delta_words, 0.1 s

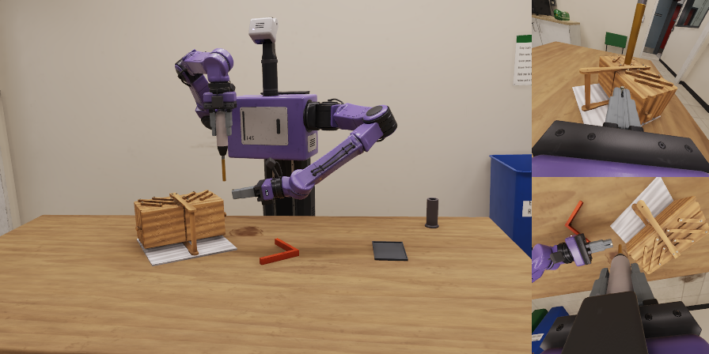R -146 185 1529, -1 100 0, -99 -1 14, 35. L -109 387 1522, -98 15 14, 14 0 99, 2. Base. Camera 1324, -1 21 98, 100 4 0

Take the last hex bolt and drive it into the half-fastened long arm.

R right 24 down 5 near 8 tipaway 0 close 34 L away 1 close 2 B500500500
